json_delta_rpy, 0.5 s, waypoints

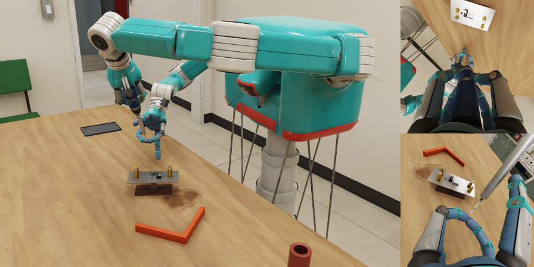R 429 -113 858, 49 71 -50, 74 -65 -20, 0, tips 0 -6 112, 87 0 115, 0 5 109, -87 0 116. L 488 -32 1032, -30 -42 -86, 71 50 -49, 22, tips 0 15 120, 18 0 121, 0 -20 122, -17 0 122. Base. Camera 712 886 1315, -39 -84 -38, -91 42 1

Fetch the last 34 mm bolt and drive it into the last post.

{"right": {"position": {"x": -0.1, "y": 0.4, "z": -0.8}, "rotation": {"roll": 0.1, "pitch": -0.2, "yaw": 0.1}, "thumb": {"thumb_x": 0.0, "thumb_y": 1.7, "thumb_z": -1.8}, "index": {"index_x": 2.5, "index_y": 0.0, "index_z": -1.4}, "middle": {"middle_x": 0.0, "middle_y": -0.9, "middle_z": 0.1}, "ring": {"ring_x": -3.8, "ring_y": 0.0, "ring_z": -3.4}}, "left": {"position": {"x": 1.5, "y": 1.5, "z": 5.4}, "grip": 0.05, "thumb": {"thumb_x": 0.0, "thumb_y": -25.9, "thumb_z": -19.0}, "index": {"index_x": -38.0, "index_y": 6.0, "index_z": -34.0}, "middle": {"middle_x": -1.0, "middle_y": 35.0, "middle_z": -26.0}, "ring": {"ring_x": 39.0, "ring_y": 6.0, "ring_z": -35.0}}}
